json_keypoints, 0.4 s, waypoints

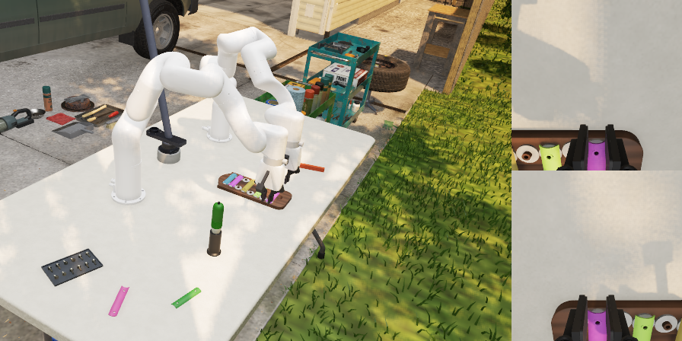R 520 -84 62, 0 0 -100, -100 -4 0, 18. L 511 91 62, 0 0 -100, 100 4 0, 17. Camera 1058 -1475 1010, -35 80 -49, 88 46 12
{"right": {"points": [519.7, -84.0, 182.4, 538.5, -82.9, 62.3, 500.5, -84.3, 62.4]}, "left": {"points": [511.0, 90.9, 181.8, 529.6, 91.5, 61.8, 493.2, 90.0, 61.7]}}

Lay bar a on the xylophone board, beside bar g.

{"right": {"points": [519.7, -98.0, 202.7, 549.5, -96.4, 82.7, 489.6, -98.9, 82.8]}, "left": {"points": [510.9, 104.2, 202.2, 541.1, 105.3, 82.2, 480.7, 102.7, 82.2]}}
